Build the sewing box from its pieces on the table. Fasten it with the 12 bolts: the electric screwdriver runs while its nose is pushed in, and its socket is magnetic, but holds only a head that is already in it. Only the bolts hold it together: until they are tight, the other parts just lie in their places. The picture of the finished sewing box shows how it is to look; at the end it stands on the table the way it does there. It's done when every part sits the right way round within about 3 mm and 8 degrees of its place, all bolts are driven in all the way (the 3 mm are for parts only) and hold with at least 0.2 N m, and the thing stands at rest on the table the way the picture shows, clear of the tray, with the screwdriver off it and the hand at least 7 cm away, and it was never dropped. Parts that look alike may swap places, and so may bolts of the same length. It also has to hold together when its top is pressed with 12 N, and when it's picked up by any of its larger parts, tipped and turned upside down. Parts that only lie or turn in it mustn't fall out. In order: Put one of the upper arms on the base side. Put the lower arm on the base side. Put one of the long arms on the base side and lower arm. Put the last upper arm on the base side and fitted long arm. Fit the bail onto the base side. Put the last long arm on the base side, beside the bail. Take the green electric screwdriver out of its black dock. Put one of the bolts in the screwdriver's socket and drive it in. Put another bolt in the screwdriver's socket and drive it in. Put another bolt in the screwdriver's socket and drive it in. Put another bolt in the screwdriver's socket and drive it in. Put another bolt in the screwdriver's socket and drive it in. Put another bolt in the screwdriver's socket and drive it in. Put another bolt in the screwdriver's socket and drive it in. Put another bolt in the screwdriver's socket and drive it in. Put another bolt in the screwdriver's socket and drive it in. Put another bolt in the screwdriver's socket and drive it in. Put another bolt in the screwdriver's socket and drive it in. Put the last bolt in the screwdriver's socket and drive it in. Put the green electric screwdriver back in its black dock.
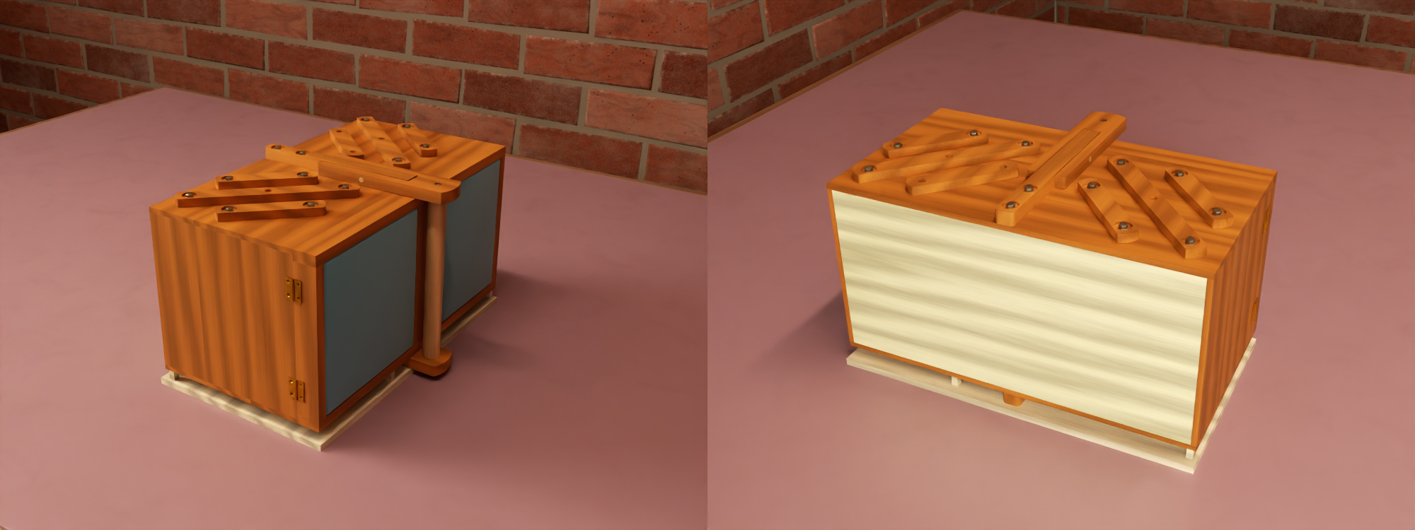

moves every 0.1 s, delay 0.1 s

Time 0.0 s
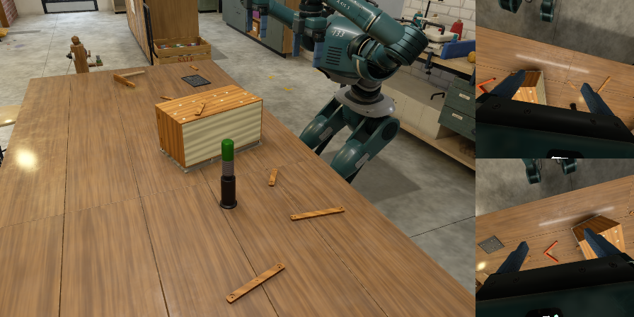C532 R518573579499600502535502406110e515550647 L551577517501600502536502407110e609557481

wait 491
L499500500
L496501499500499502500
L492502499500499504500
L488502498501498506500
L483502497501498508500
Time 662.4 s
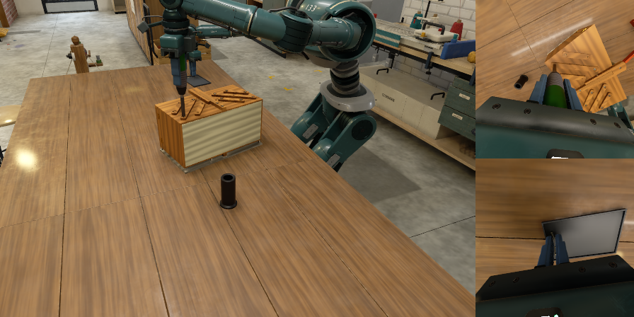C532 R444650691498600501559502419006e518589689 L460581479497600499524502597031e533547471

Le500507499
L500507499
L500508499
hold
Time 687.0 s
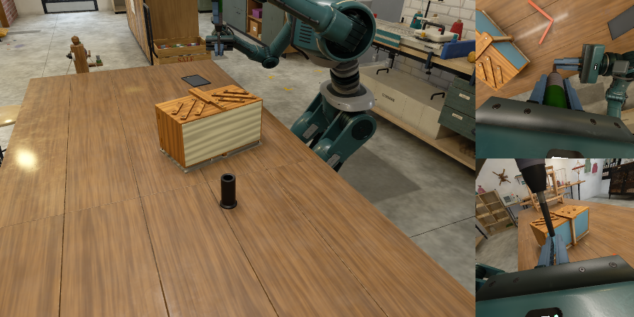C532 R481592588503514401400500497011e539621676 L482563589498600499524502597031e515525524

R501506501 L501484500
R501506502 L500477500
R500503508 L498479492e507488500
R499501515 L495486482e508488490
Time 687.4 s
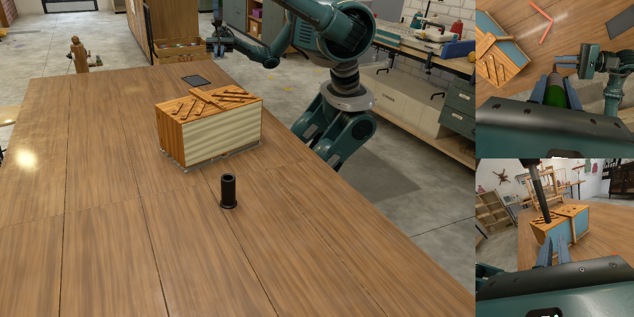C532 R481594588503513401400500497011e540621676 L482556588498600499524502597031e516522525

R497502525500500500503 L491495470
R494504535 L488503463
R490509536503500498494 L486507459
R487515531508501495500 L487507458
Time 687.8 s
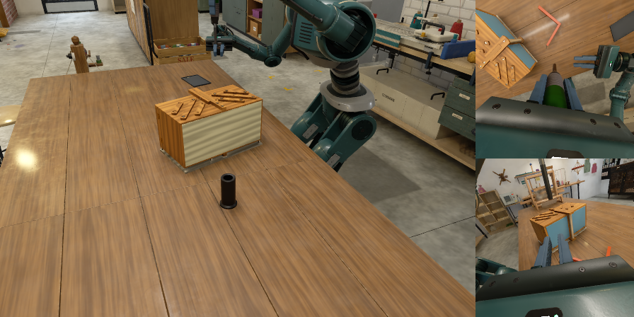C532 R479596601503514401400501497014e543619683 L478555574497600499524501597031e518521514

R483519532513502492500 L488506458
R480523537518503489500 L488506458
R478526542521505487500 L487505459
R477527544524507485500 L488505458e507504476
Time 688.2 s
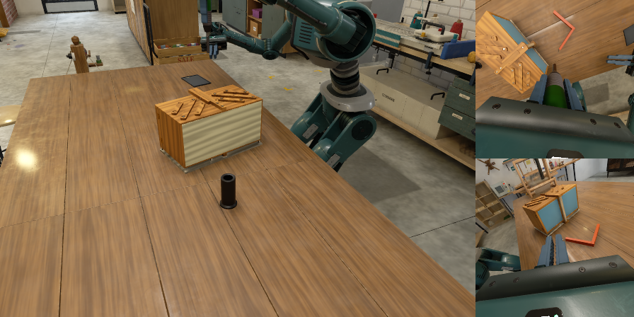C532 R472604614503531405401512501006e540612689 L473557558497600499524501597031e520524504

R477529545526509485500 L488505457
R478529546527510485500 L488505457
R478528547528512486500 L488506457
R477526546529515487500e482482500 L488506457
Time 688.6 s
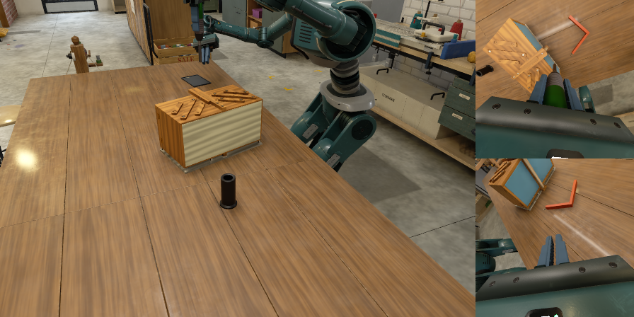C532 R462617634503563423407530521006e533600695 L467560539498600499524501597031e523527494

R478525546529516489500 L488506457
R478525546528516491500 L487506458
R477524547527516493500 L487506458
R477523546526516495500 L488506457
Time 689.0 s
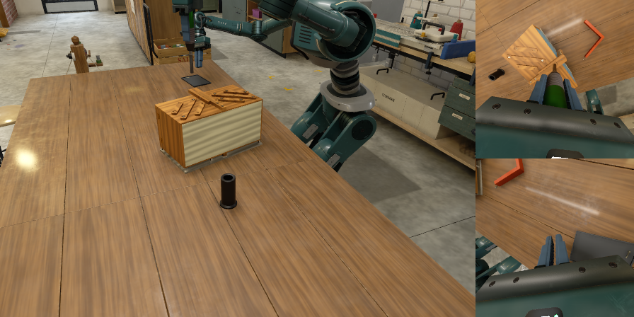C532 R452629656503589455422530555006e526593694 L462563521498600499524501597031e525531487

R478523545523515497500 L488506457
R479523544521514499500 L488506457
R481521538516511500500 L489506461
R484517530511507500500 L490506465
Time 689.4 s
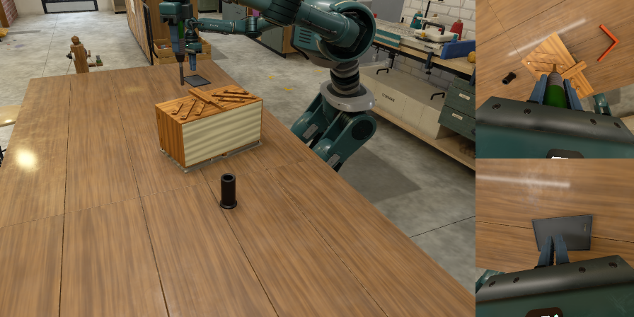C532 R443639677502599488439511578006e519588690 L457566502498600499524501597031e526534483

R488517522507503500500 L492509473
R490518516 L495513480
R493516509 L497513489
R497513503 L499510496
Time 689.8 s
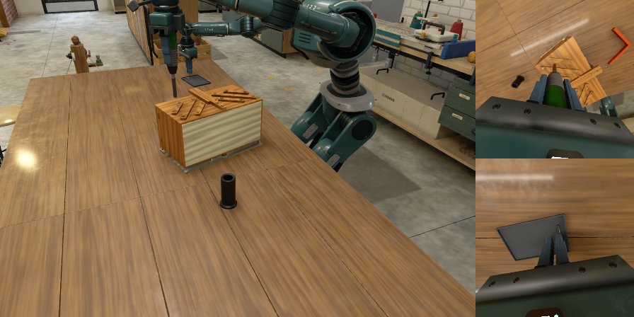C532 R437646688502600499445502583006e513587684 L453571489498600499524501597031e526536483

R499508500 L500505500
hold
R500501499
hold
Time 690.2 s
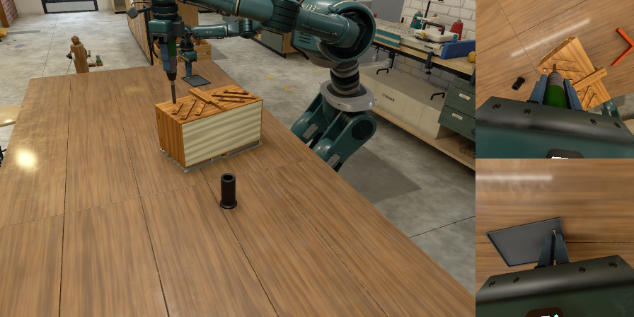C532 R437650689502600499444502583006e512587683 L453574488498600499524502597031e526538482

hold
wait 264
R499501500500501500500
R498502501499503500500
R498503501
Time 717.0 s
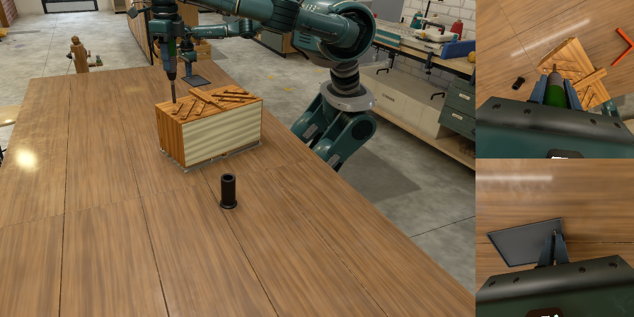C532 R437650689502600499445502583006e512587683 L453574488498600499524502597031e526538482

R498503500500501501500
R499503500
R501504501
R501505501
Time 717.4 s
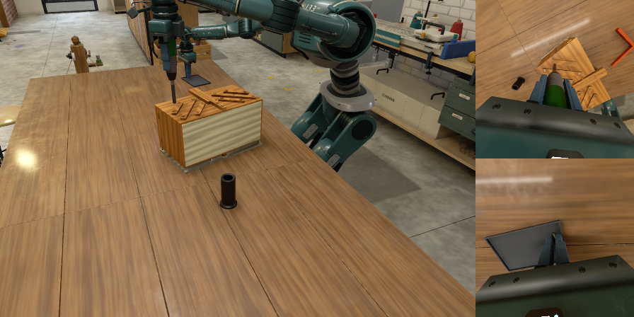C532 R436652689501600499447502584006e512588682 L453574488498600499524502597031e526538482

R500504501
R500500500
hold
hold
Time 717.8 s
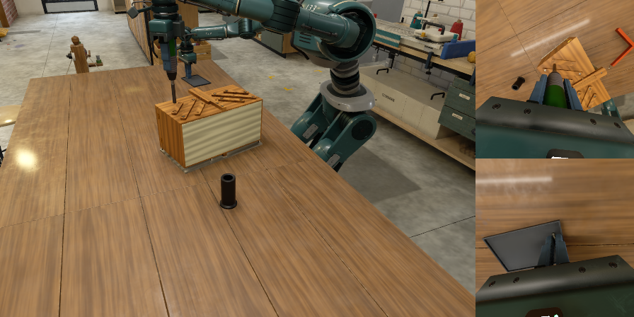C532 R436652689501600499447502584006e512588681 L453574488498600499524502597031e526538482

hold
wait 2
R500500501500500500494
hold
hold
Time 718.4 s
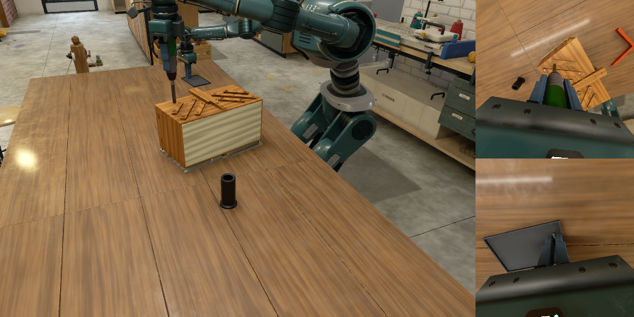C532 R436652689501600499447502584005e512588682 L453574488498600499524502597031e526538482

hold
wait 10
R500499500 L500499501
R500494500 L501498505
R501488499 L503497510
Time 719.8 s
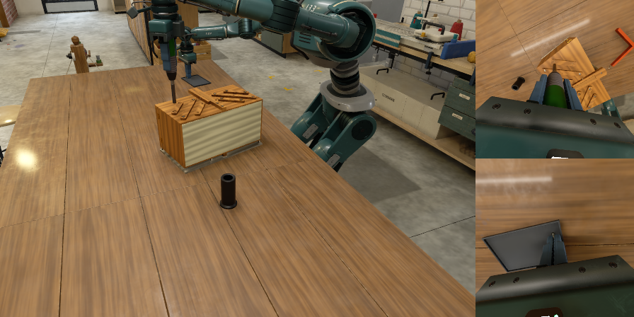C532 R436652689501600499446502584002e512588681 L453574488498600499524502597031e526538482

R504481494 L505496518
R507477486499500500500 L507495525
R512479476495497499500 L509493533
R515483467491494499500 L510492539
